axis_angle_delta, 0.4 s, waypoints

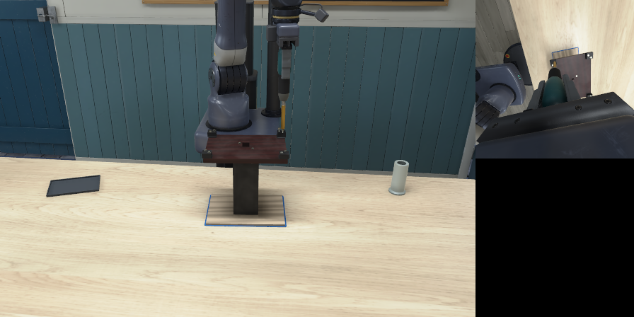R 413 193 370, -1 1 -100, 99 17 0, 34. Base. Camera 1507 201 649, -90 -10 -43, -11 99 -1

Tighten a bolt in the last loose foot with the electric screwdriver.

position: 0.0 0.0 0.1; rotation: -0.43 0.90 -0.11 0.2; gripper: 0.0
base: 0.0 0.0 0.0
